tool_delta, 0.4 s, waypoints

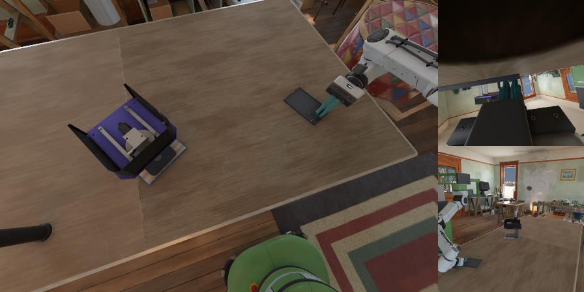R 366 486 320, -67 48 -56, 64 0 -77, 6. Base. Head -20 68. Camera 507, 0 93 37, 100 0 0

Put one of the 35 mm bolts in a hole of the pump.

R375414549502533489494 B500500500 E499500
